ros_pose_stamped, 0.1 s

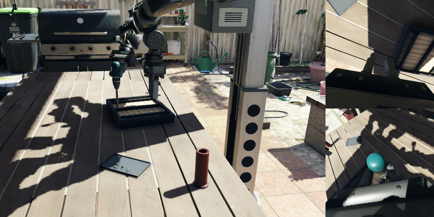R 519 51 206, 33 70 -64, 90 -43 0, 36. L 368 281 181, 0 0 -100, 25 -97 0, 28. Base. Camera 453 1439 543, -10 -93 -34, -99 10 2
right_pose: {position: {x: 0.5193, y: 0.0510, z: 0.2064}, orientation: {x: -0.765, y: -0.483, z: -0.359, w: 0.230}}
right_gripper: {position: 0.0361}
left_pose: {position: {x: 0.3675, y: 0.2807, z: 0.1813}, orientation: {x: 0.992, y: 0.126, z: -0.002, w: 0.000}}
left_gripper: {position: 0.0284}
base: {forward: 0.0000, left: 0.0000, turn_left: 0.000}

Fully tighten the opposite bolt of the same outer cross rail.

right_pose: {position: {x: 0.5199, y: 0.0489, z: 0.2062}, orientation: {x: -0.765, y: -0.482, z: -0.361, w: 0.230}}
right_gripper: {position: 0.0004}
left_pose: {position: {x: 0.3677, y: 0.2808, z: 0.1812}, orientation: {x: 0.992, y: 0.126, z: -0.002, w: 0.000}}
